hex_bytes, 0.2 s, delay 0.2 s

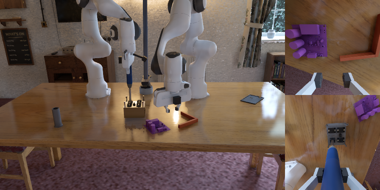R -90 321 1322, 0 100 0, -11 0 -99, 32. L 135 479 1110, 0 100 0, 91 0 40, 40. Camera 585, -1 34 94, 100 4 0

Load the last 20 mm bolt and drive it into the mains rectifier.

800800800800800800FFF800800800800800800808
